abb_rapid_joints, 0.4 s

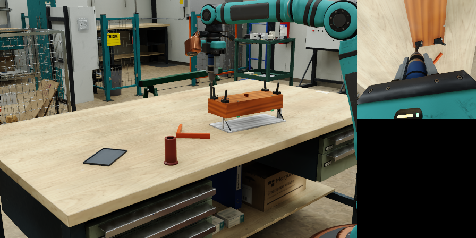R joints -10 12 82 1 86 -80, 767 133 236, 0 2 -100, -100 0 0, 37. Camera -587 1229 505, 80 -54 -26, -57 -82 -2
MoveAbsJ [-10.4,11.8,81.9,0.6,86.2,-79.6], vmax, fine, tool0;
g_MoveTo 36.8;

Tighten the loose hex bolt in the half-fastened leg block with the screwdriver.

MoveAbsJ [-10.4,11.8,82.2,0.5,85.8,-79.5], vmax, fine, tool0;
g_MoveTo 26.8;
